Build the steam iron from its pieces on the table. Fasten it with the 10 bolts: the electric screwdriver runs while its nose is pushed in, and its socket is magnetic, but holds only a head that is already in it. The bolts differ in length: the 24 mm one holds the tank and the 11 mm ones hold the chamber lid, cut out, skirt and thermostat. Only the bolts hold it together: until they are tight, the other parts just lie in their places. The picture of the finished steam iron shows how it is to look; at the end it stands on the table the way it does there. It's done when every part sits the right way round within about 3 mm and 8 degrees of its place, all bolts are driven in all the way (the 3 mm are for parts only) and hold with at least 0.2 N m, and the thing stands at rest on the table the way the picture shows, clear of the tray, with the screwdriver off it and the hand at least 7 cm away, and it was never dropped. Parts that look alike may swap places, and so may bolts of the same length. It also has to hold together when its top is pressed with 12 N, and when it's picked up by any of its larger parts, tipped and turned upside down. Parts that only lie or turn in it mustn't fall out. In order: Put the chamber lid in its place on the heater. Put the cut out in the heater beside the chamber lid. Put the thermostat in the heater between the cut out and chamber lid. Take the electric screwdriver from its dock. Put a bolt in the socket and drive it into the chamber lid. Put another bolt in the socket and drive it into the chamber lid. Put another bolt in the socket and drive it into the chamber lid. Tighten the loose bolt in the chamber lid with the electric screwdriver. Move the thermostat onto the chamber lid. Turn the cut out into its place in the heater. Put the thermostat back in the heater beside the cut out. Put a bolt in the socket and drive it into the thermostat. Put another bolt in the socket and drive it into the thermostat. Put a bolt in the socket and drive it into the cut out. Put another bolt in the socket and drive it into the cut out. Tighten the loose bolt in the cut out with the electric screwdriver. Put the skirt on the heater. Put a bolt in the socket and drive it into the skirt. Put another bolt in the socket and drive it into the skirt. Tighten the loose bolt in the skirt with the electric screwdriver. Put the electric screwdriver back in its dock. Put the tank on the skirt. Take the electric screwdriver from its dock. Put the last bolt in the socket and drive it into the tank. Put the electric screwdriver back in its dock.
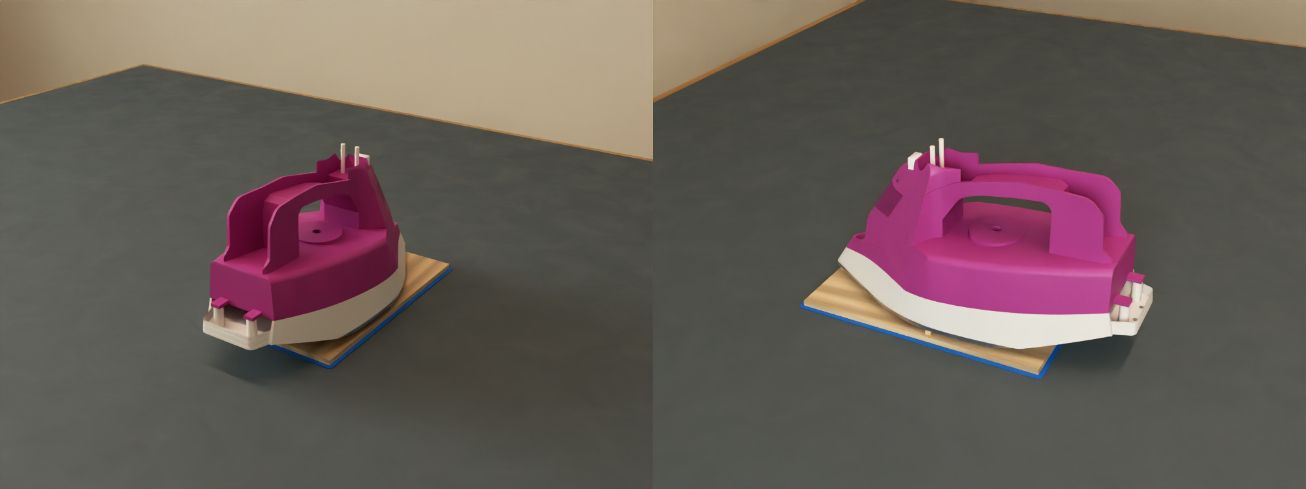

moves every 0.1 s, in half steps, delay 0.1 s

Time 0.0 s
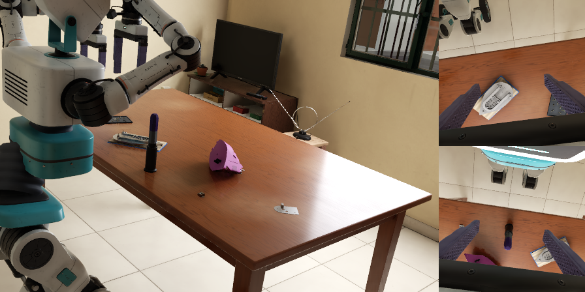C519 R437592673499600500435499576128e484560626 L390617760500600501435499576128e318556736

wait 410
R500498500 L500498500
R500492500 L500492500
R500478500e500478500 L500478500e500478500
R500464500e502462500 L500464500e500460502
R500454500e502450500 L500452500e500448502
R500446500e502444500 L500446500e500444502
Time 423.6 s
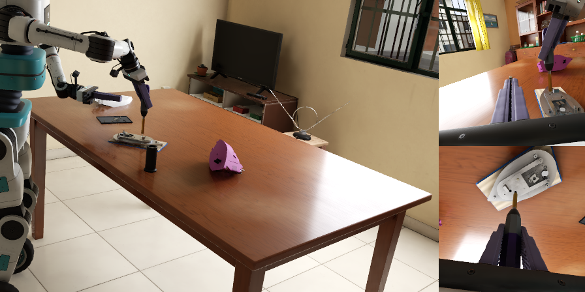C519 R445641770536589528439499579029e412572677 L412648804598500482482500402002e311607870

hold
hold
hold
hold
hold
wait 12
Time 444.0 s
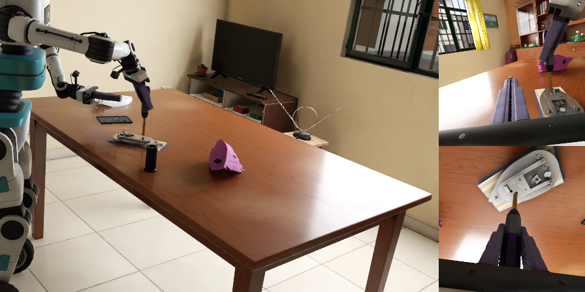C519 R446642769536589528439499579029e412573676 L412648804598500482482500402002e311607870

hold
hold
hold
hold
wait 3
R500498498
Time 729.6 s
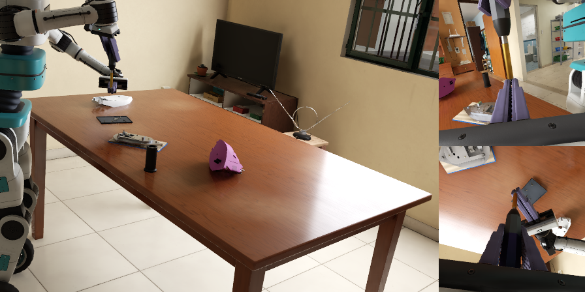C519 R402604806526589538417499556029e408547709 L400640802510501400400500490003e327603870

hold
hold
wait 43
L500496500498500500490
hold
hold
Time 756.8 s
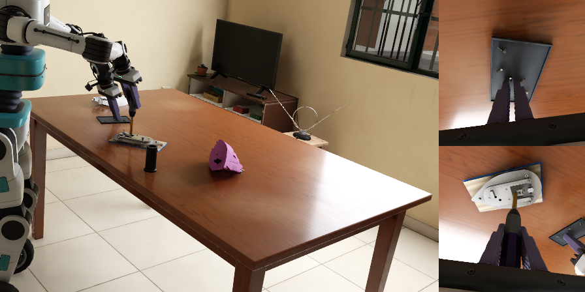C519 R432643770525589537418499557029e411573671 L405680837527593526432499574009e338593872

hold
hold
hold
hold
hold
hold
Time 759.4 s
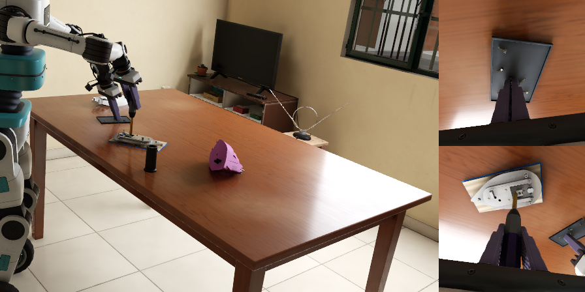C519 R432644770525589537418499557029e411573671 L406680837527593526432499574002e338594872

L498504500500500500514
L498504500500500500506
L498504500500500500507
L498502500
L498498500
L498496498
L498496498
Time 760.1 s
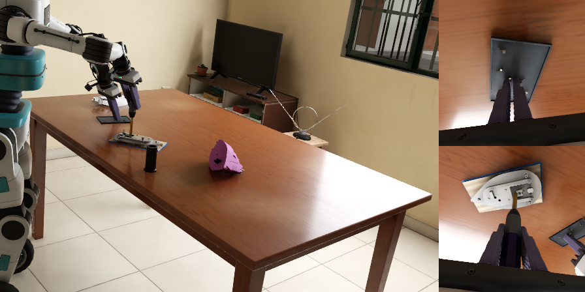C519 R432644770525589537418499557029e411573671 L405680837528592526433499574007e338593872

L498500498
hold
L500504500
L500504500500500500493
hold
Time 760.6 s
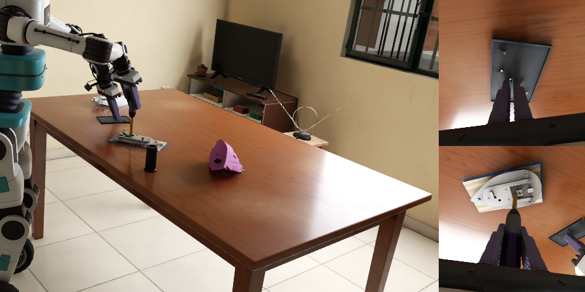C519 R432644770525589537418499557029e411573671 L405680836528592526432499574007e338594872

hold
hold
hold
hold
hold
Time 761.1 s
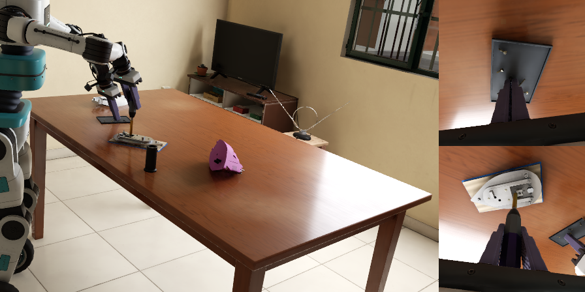C519 R432644770525589537418499557029e411573671 L405680836528592526432499574002e338594872

hold
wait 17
R500498500
R500500500
hold
R500502500
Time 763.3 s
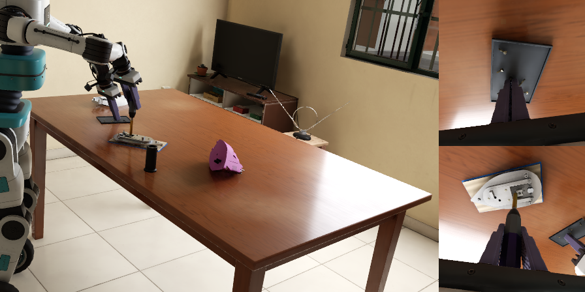C519 R432644770525589538418499557029e411573671 L405680836528592526432499574002e338594872

R500502500
R500502500
hold
R500502500
hold
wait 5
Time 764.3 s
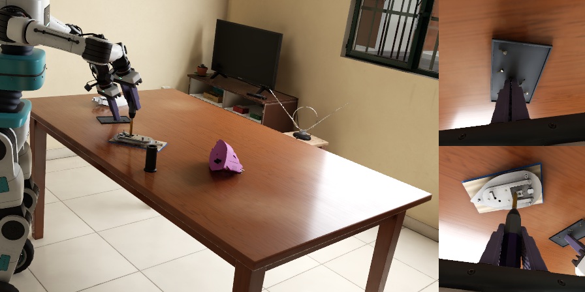C519 R432644770525589538418499557029e411574671 L405680836528592526432499574002e338594872

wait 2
R498504498
R498508496
R498512496
R498514496
hold
R500510496
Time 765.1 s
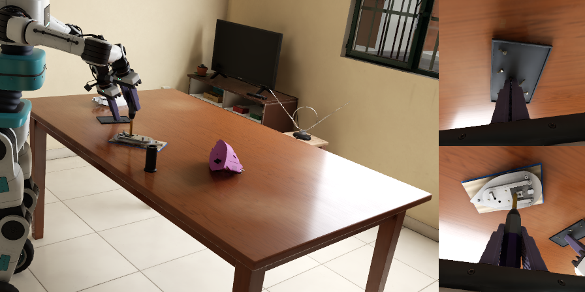C519 R432645770526589539418499557029e411574670 L405680836528592526432499574002e338594872

hold
hold
R498510498
hold
hold
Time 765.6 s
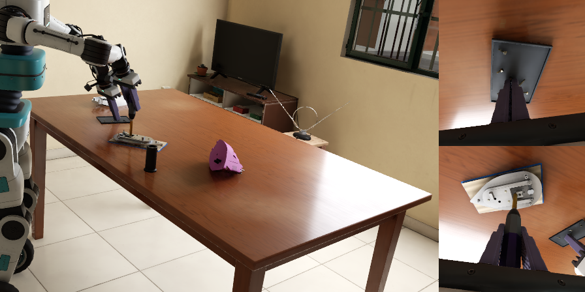C519 R432645770525589539418499557029e411574670 L405680836528592526432499574002e338594872

hold
R500510498
hold
hold
R498510496
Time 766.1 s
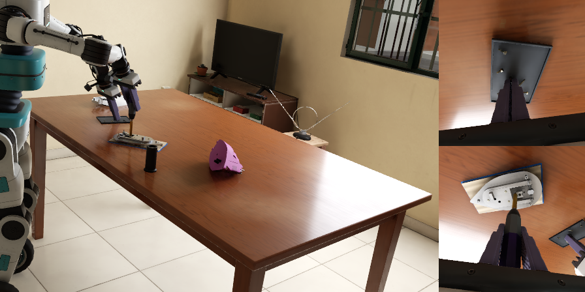C519 R432645770525589538418499557029e411574670 L405680836528592526432499574002e338594872

hold
R498512498
hold
hold
R500508498
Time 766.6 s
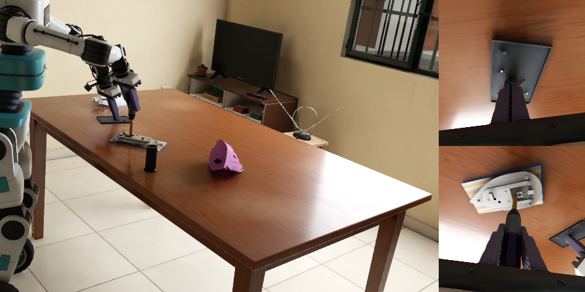C519 R432646770526589538418499557029e411575670 L405680836528592526432499574002e338594872

R500504500
R502500502
R502496502
R502496502
hold
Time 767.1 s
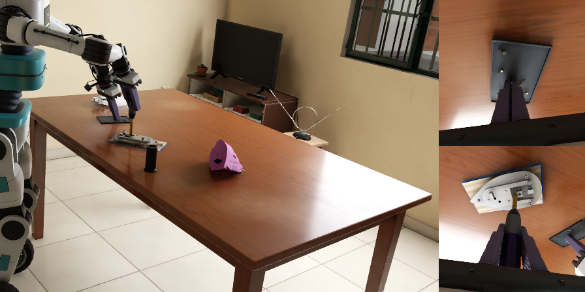C519 R432645770525589538418499557029e411574671 L405680836528592526432499574002e338594872

hold
hold
hold
hold
hold
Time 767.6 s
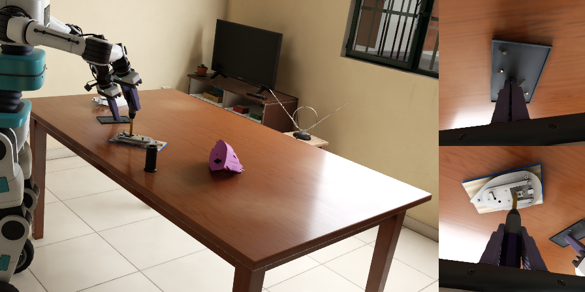C519 R432645770525589538418499557029e411574671 L405680836527592526432499574002e338594872

hold
hold
hold
hold
hold
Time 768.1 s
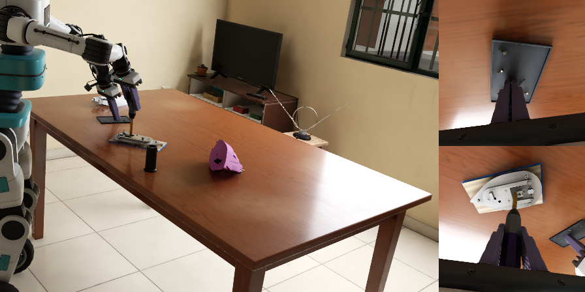C519 R432645770525589538418499557029e411574671 L405680836527592526432499574002e338594872

hold
hold
hold
hold
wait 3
R500500500 L500498500
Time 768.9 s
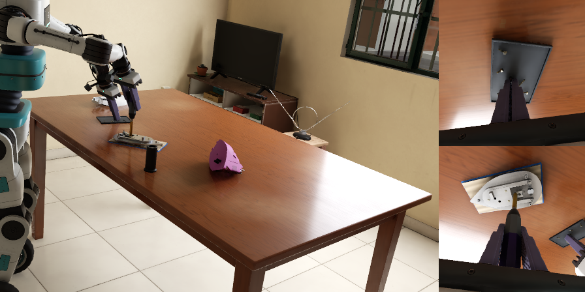C519 R432645770525589538418499557029e411574671 L405680836527592526432499574002e338594872

R500504500 L500490500
R500510500 L500480500496498500500
R500514500 L500470498492496501500
R500514500 L496468496481492506500
L489470493469486511500
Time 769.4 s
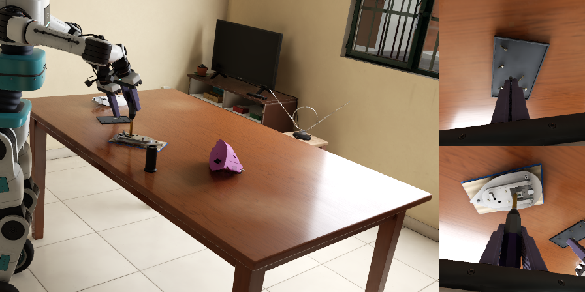C519 R432646770525589537418499557029e411574671 L404675836526594523431502572002e337592873

L485474491459480512500
R500510500 L485478489452476516500
L485480487450472522500
L485478485448470524500
L486478481448468526500
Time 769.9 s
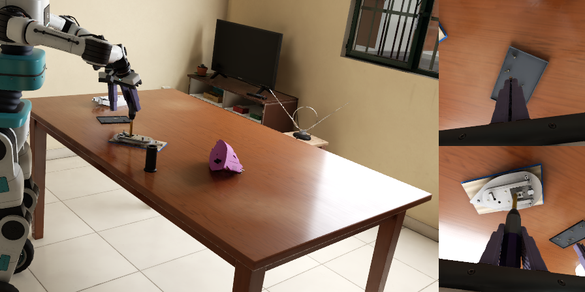C519 R432646770525589537418499557029e411574671 L400669833509599486416515551002e329585877

L486478477447468528500
L490476473449470528500e498500500
L492474471452470526500
L497472468450472524500
R500510500 L499470464446472521500
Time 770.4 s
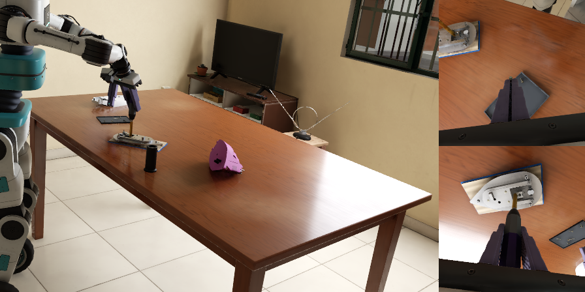C519 R432646770525589537418499557029e411574671 L397663826497582443402509518002e327584878

L503470460444474517500
R500510500 L508470455445476513500
L512468449441480509500
R500512500 L515464443438484503500
L515464447440488497500
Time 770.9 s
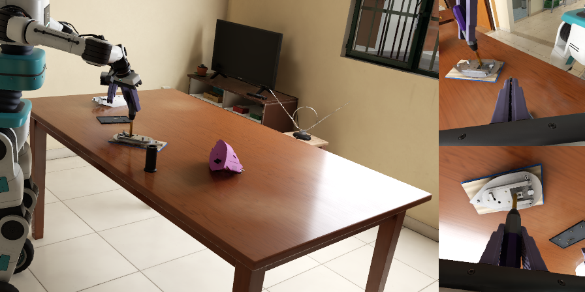C519 R432646770525589537418499557029e411574671 L398654813504541409400498495002e326592875

L514468455447492491500
L511474465457494492500
L506482474470498493500
L503490484484500497500
hold
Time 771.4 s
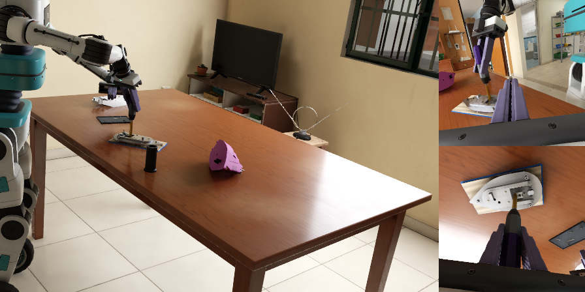C519 R432646770525589537417499556029e411574671 L401647802510502401401500490002e328606868

L500500500498500500500
L500500500
hold
hold
hold
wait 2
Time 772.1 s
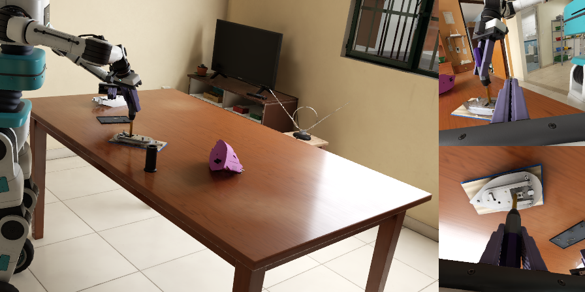C519 R432646770525589537418499557029e411574671 L401646802510500401401500490002e329607867

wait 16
R500504500
R500496500
R498480504
R493462509500500502500
R480440524499502506500
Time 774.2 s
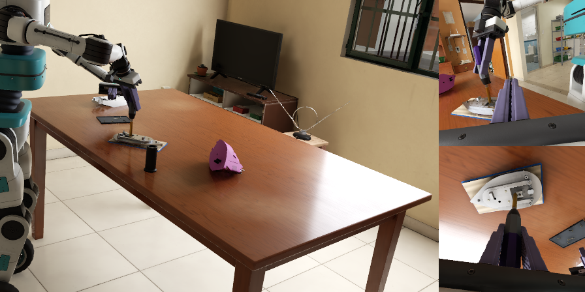C519 R432644770525589537418499557029e411574671 L401647802510500401401500490002e329607867

R469440537495506510500
R460444549493506511500
R453448558495506514500
R451452558495506512500
R453452554495506510500
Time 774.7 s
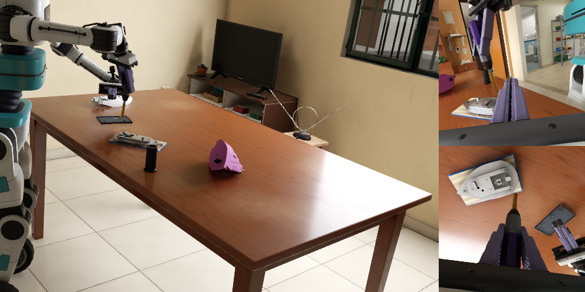C519 R422629783517593532421493561029e413566684 L401646802510500401401500490002e329607867

R455452554
R453452556500500502500
R455448554502498498500
R461444553505496492500
R466444547507494489500
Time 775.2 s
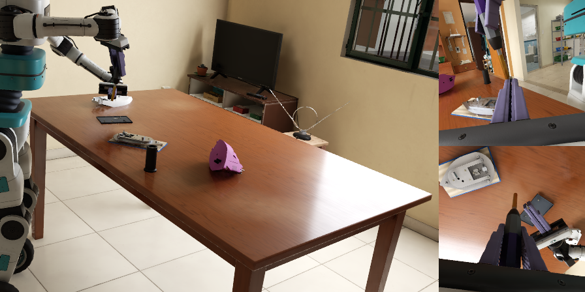C519 R409615798516594531422492562029e411558702 L401646802510500401401500490002e329607867

R466448539507492485500
R474460528507492485500
R482472519507494489500
R491484509505496494500
hold
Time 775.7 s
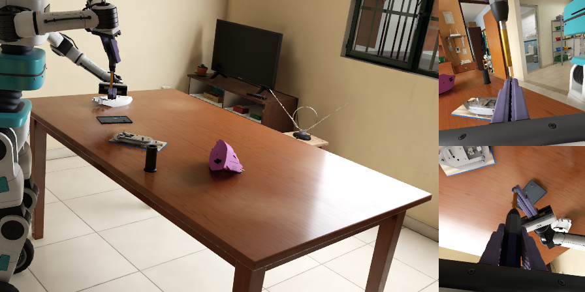C519 R403605806525589538418499557029e409551710 L401646802510500401401500490002e329607867

hold
hold
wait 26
L500496500500500500509
L498486498
L496480496
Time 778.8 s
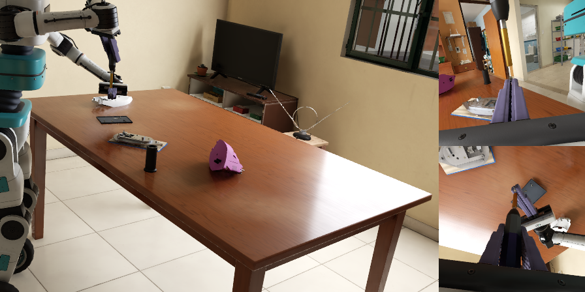C519 R402605806525589538418499557029e408550710 L401646802510500401401500490002e329607867

L496480496
L500482496
L500486500500500500509
L500488502500500500509
L500490500
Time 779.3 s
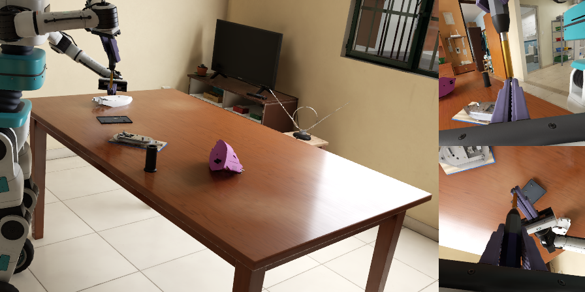C519 R402605806525589538418499557029e408550710 L400641801510501401401500490002e327604869

L502490498498500500509e504492504
L502488500
L502486500498500498509
hold
R498506500498500500500 L500492502
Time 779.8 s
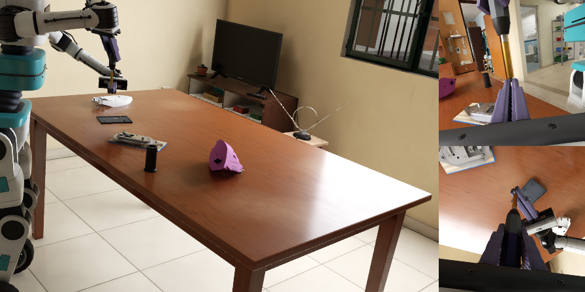C519 R403604806525589538418499557029e408550710 L401639801511501401401500489003e327602870

L500494504498500500500
L500494504
hold
L500494502
hold
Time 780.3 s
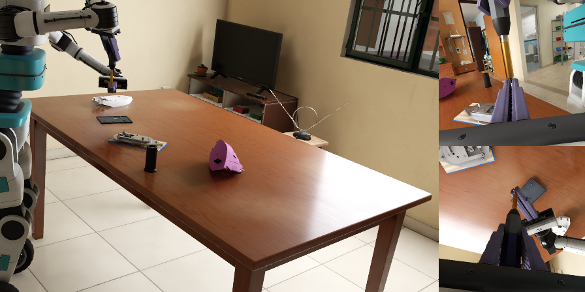C519 R402604807525589539418499557029e408550710 L400639802510501401401500490003e326602871

hold
R500506498
hold
hold
hold
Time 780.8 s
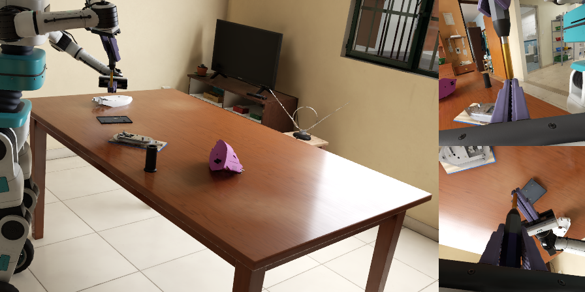C519 R402604806525589538418499557029e408550710 L400639802510501401401500490003e326602871

L500496500498500500490
hold
hold
L502492500
L502488502
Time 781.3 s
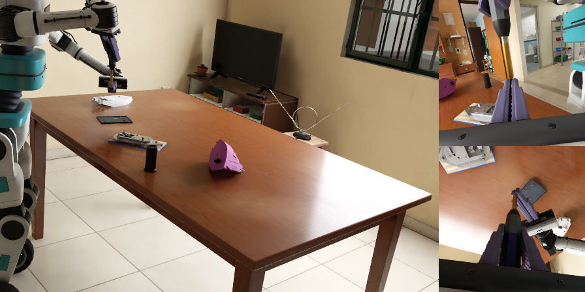C519 R402604806525589538418499557029e408550710 L400639802510501401401500490002e326602871

hold
L500492502
L500494502
L500494502
L500496502
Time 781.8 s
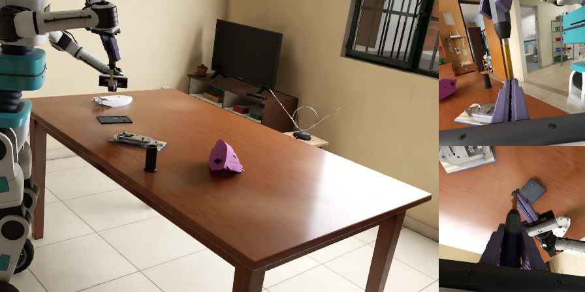C519 R402604806525589538417499556029e408550710 L400638803510501401401500490002e326601871

L500500502
L498506500
L496510498
hold
hold
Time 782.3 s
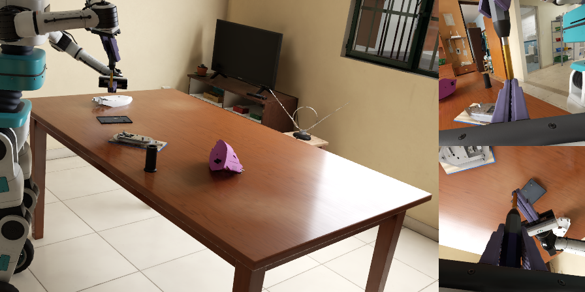C519 R402604806525589538418499557029e408550710 L400639803510500401401500490002e326602871

hold
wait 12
L500500500500500500514
L500500500500500500509
hold
hold
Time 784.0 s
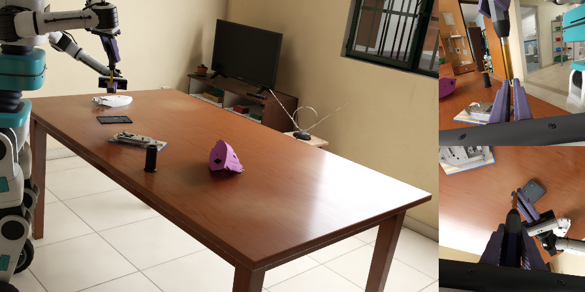C519 R403605806525589538418499557029e408550710 L400639803510501401401500490016e326602871

hold
hold
hold
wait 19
R500494500 L499502506
R500488500 L499504512
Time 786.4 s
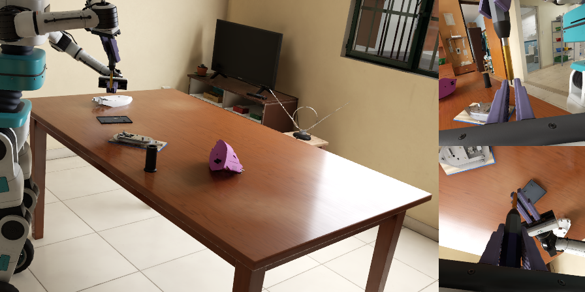C519 R402605806525589537418499557029e408550710 L400639803511500401401500489011e326602871

R500482500 L498506520500500502500
R500480498 L498508528501500506500
R505490492502498504500 L499512530505498516500
R510506483505498508500 L502514528508496529500
R519526471509496515500 L504516524508494543500
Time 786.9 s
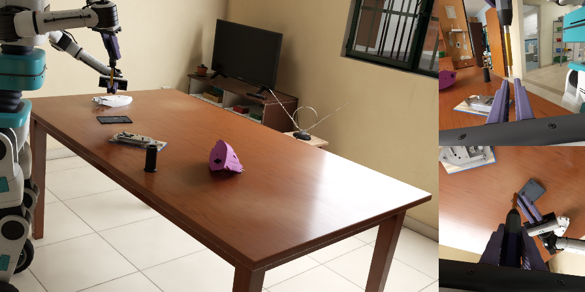C519 R403602805523589539417497556029e408549709 L400642809511504401401491488011e327602871

R526542460510494519500 L506518521511492555500
R530552450510494521500 L506520519515488561500
R533558445510494519500 L507522517515486563500
R533562441507496513500 L504522518513484563500
R535566439 L506522519513482563500
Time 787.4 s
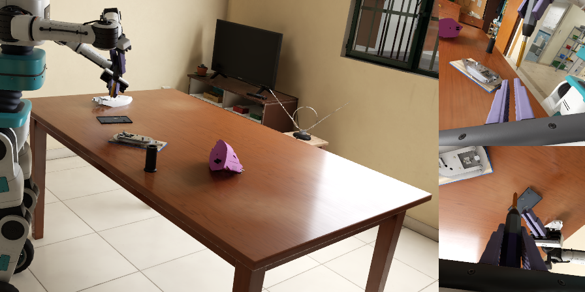C519 R411615793506587548417478551029e413563689 L401647815514523404421444475011e326595874

R540566437496502496500 L506520521513480559500
R544564436491504487500 L504518520511478555503
R545562440488506479500 L504518520511476557500
R543560443486508477500 L504520522513474559500e505472508
R532550459488506481500 L506522523513470559500
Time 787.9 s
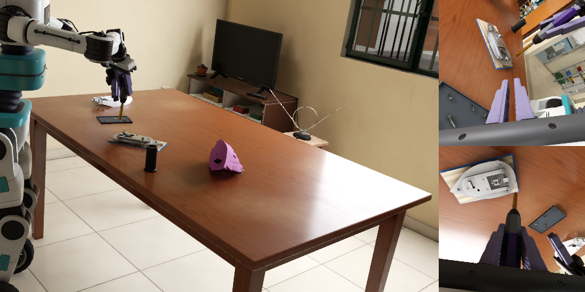C519 R423633776517589543417490554029e412572673 L402652821515542411469416455011e325589877

R518540473491504487500 L506522523513466559503
R509526489 L504524524513464559496
R502514498 L502522526515462558500
R500504500 L504522524515462554500
L504520522514462551505
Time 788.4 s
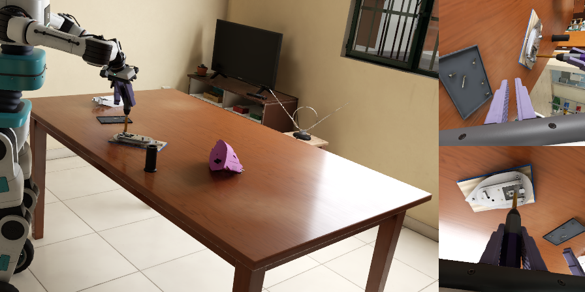C519 R426642771525589538418499557029e411575672 L403658827514562423532423445014e327583878

L502522522512458549500
L502522526514456547500
L504522528516454546500
L504522526516452544500
L502522528516452542500
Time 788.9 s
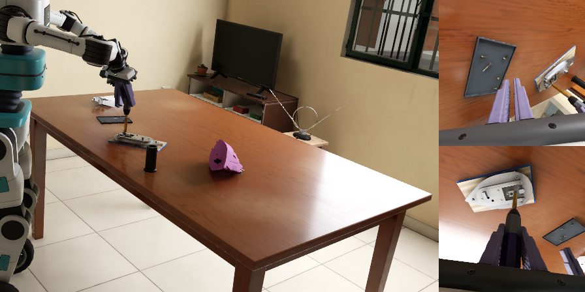C519 R426642771525589538418499557029e411575672 L404664833512577438580455460009e329579879

L501520530517450540500
L502520528515450535500e516484499
L502520524516452529500
L502518524516456525500
L500516522514458523500
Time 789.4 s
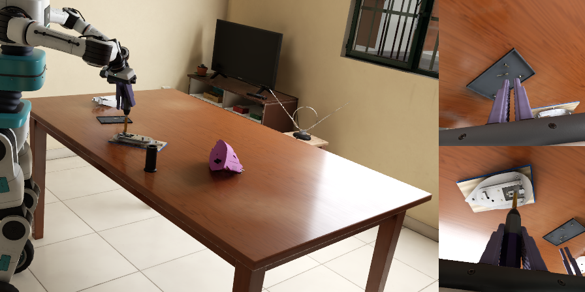C519 R426642771525589538418499557029e411575672 L406670841509589455599489498009e333576879

L501512516511468517500
L499508510507480511500
L499504506504490504500
hold
L500500500
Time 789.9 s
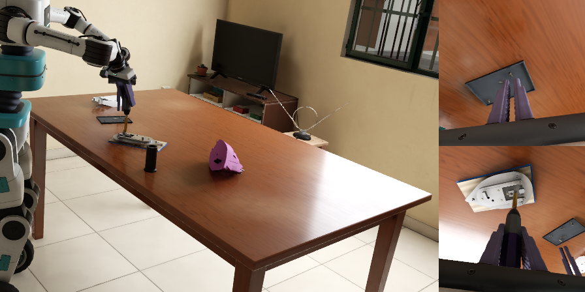C519 R426642771525589538418499557029e411575672 L406672844508593463598499519009e335575878

hold
hold
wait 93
R500500500 L500506496
R500502500 L501514492500498500500
R500504500 L501522488
